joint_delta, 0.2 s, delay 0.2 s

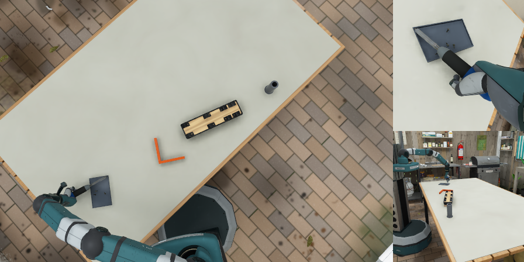R joints -59 82 46 54 -143, 430 545 23, 55 20 -81, -75 -31 -58, 0, tips 36 63 103, 20 35 71, 5 36 70. Torso joints 710. Base. Camera 432 -85 1386, 11 -3 -99, -22 -98 1

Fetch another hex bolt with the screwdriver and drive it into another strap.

R493479526480503500t498502499i501510486m501509484
